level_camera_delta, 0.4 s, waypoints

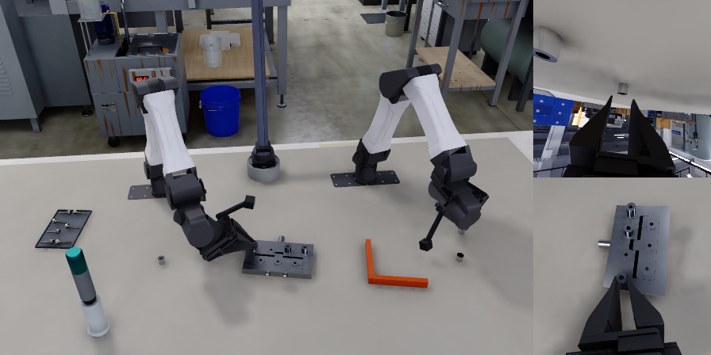R -48 810 863, 60 79 11, 18 0 -98, 15. L 483 812 930, 65 66 38, -50 -1 86, 31. Camera 847, -1 58 81, 100 1 0

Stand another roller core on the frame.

R500501500500500501515 L501508502500499500500
